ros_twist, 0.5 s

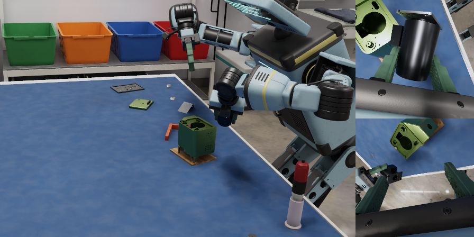R 456 -87 309, 0 57 -82, -34 -78 -53, 91. L 423 183 195, -24 -55 -80, -86 50 -9, 48. Base. Camera 1091 1599 807, -31 -88 -37, -95 31 5

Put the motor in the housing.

right_twist: {linear: {x: 0.029, y: 0.015, z: -0.067}, angular: {x: 0.57, y: 0.22, z: -0.23}}
right_gripper: {position: 0.086}
left_twist: {linear: {x: 0.072, y: -0.216, z: 0.020}, angular: {x: -0.38, y: 0.23, z: 0.75}}
left_gripper: {position: 0.038}
cmd_vel: {linear: {x: 0.000, y: 0.000}, angular: {z: 0.000}}
